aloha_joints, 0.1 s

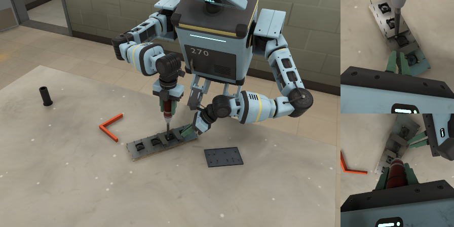R joints 116 13 -80 83 -94 100 -112, 537 -29 192, 1 -1 -100, -1 100 -1, 37. L joints 85 38 -74 108 -113 50 -14, 507 35 63, 24 -63 -74, -96 -24 -11, 8. Torso joints 388. Base. Camera 1352 357 921, -70 -32 -64, -42 91 0
[1.489, 0.669, -1.287, 1.893, -1.970, 0.872, -0.238, 0.07, 2.027, 0.234, -1.388, 1.446, -1.639, 1.740, -1.951, 0.33, 0.388, 0.000, 0.000, 0.000]

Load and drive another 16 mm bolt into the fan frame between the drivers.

[1.596, 0.690, -1.345, 1.858, -1.884, 0.992, -0.538, 0.14, 2.042, 0.241, -1.372, 1.464, -1.621, 1.753, -1.939, 0.24, 0.388, 0.000, 0.000, 0.000]
